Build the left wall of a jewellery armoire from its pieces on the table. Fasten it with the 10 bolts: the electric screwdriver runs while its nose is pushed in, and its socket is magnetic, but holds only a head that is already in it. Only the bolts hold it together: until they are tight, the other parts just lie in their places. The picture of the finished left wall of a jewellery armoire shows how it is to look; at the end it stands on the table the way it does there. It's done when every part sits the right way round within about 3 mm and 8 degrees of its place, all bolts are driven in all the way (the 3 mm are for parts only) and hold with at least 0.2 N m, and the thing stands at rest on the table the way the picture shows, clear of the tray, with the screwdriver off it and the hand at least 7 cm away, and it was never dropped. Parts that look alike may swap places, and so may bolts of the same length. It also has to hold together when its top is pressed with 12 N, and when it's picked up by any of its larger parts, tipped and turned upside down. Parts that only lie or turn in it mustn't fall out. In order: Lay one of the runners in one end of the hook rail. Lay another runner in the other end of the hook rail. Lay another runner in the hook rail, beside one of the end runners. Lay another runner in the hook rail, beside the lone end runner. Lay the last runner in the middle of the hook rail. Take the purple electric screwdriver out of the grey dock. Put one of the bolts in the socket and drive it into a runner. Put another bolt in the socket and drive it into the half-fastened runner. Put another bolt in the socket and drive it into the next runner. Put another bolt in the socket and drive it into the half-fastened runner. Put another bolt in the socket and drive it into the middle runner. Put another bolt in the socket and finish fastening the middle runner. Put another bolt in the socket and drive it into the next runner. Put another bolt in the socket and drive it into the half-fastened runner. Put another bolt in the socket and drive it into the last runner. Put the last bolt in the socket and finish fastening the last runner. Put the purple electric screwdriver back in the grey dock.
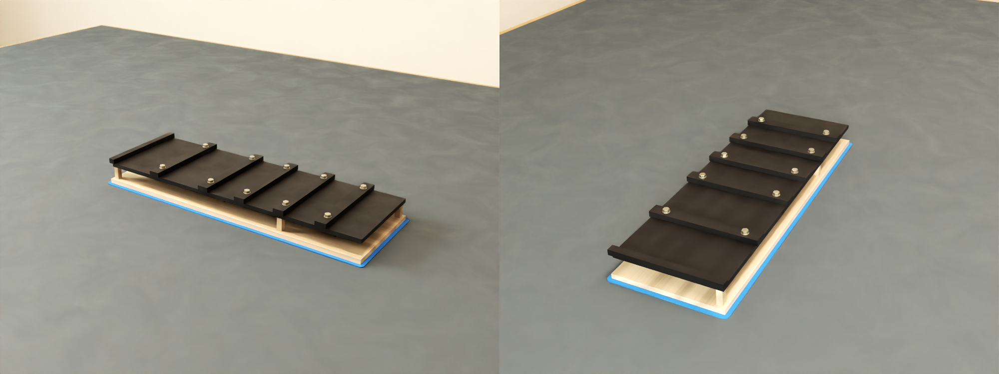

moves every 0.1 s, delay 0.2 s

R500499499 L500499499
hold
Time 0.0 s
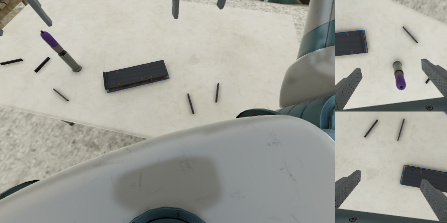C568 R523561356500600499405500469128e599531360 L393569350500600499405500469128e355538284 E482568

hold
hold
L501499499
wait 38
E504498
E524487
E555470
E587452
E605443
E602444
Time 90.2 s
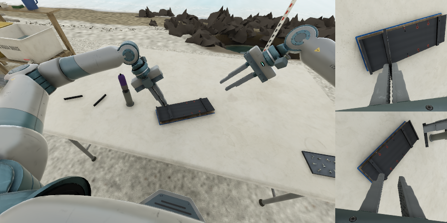C550 R563596374439578514434440546030e645564291 L500615363548587488587454518005e387568342 E514550

R449514512512488503500 L548491518509515484500
R455519509509492502500 L539492515508512486500
R462522506506495502500 L532493511507509489500
R470519503 L524494508506506492500
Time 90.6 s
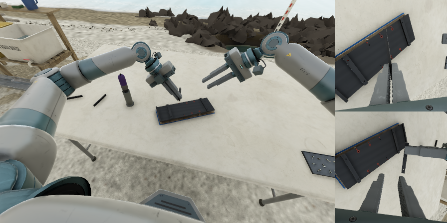C550 R546598378433573514431432523030e636570299 L516612369561578485579438497005e398575347 E514550

R478515501502499501500 L517495505504504494500
R486509500 L510497503
L504499501501501498500
hold
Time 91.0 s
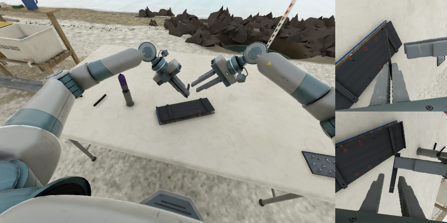C550 R533605380431571515431430516030e630576303 L526610373568572484570430485005e404578349 E514550

hold
hold
R500499499
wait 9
R497501500
R493503501
R490506502
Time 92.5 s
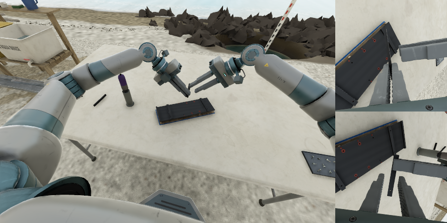C550 R532606380431571515431429516030e630577304 L527610373569571484569429484005e405579349 E514550

R488507502
R490506501
R492505500
R495502500
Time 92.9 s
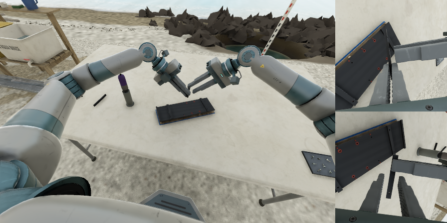C550 R530608381431571515431429516030e628578305 L527610373569571484569429484005e405579349 E514550

hold
hold
R500499499500500500470
hold
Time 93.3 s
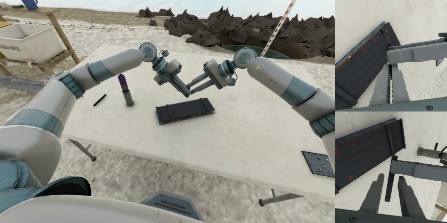C550 R527610381431571515431429516030e626578306 L527610373569571484569429484005e405579349 E514550

hold
hold
hold
hold
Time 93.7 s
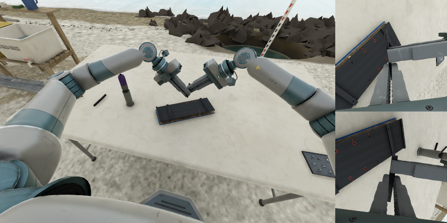C550 R527610381431571515431429516011e626578306 L527610373569571484569430484005e405579349 E514550

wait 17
L500499499500500500521
hold
hold
hold
L500498499
